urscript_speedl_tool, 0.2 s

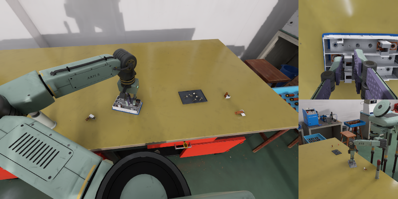R -95 492 389, -2 100 1, -97 -2 22, 19. Base. Camera 540, 0 77 63, 100 0 0

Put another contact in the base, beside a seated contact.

speedl(in_tool([0.000, -0.001, -0.011, 0.00, 0.00, 0.00]), a=5)
rq_move(199)
set_base([0.000, 0.000, 0.00])
